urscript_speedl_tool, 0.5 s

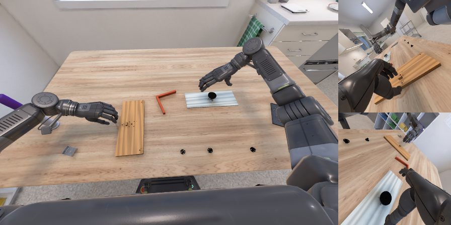R 254 455 434, -1 100 0, -97 -1 -24, 96, tips 15 -36 106, 21 130 107, 3 130 109, -13 131 104, -31 125 84. L -274 482 248, 41 91 2, -91 41 -7, 32, tips 15 -23 124, 21 -71 125, 4 -70 125, -13 -71 122, -27 -72 109. Base. Head -3 53. Camera 551, 0 85 53, 100 -1 0

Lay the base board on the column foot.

speedl(in_tool([0.025, 0.172, 0.010, 0.01, 0.01, 0.05]), a=5) # right
rq_move(0) # right
set_thumb([0.000, 0.005, 0.003]) # right
set_index([0.000, -0.002, 0.002]) # right
set_middle([0.000, -0.003, 0.000]) # right
set_ring([0.000, -0.003, 0.003]) # right
set_little([0.001, -0.003, 0.003]) # right
speedl(in_tool([-0.018, 0.008, -0.093, -0.23, -0.08, -0.76]), a=5) # left
rq_move(169) # left
set_thumb([0.000, 0.000, 0.000]) # left
set_index([0.000, 0.000, 0.000]) # left
set_middle([0.000, 0.000, 0.000]) # left
set_ring([0.000, 0.000, 0.000]) # left
set_little([0.000, 0.000, 0.000]) # left
set_base([0.000, 0.000, 0.000])
set_head([0.00, 0.00])
